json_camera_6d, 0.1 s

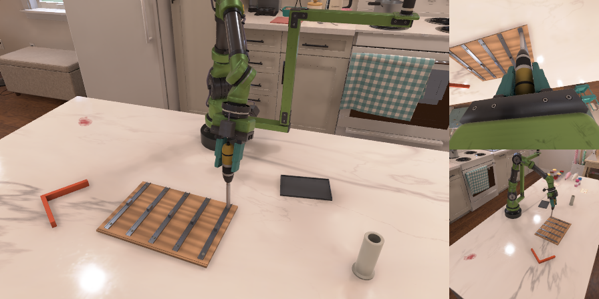R 6 36 815, -15 95 26, 90 24 -36, 35. Camera 632, -1 -84 -54
{"arm": {"position": [0.006, 0.036, 0.815], "rotation": [0.406, -0.185, 0.895, 0.902, 0.238, -0.360], "gripper": 0.035}}

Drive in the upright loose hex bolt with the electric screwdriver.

{"arm": {"position": [0.006, 0.036, 0.815], "rotation": [0.406, -0.185, 0.895, 0.902, 0.239, -0.360], "gripper": 0.000}}
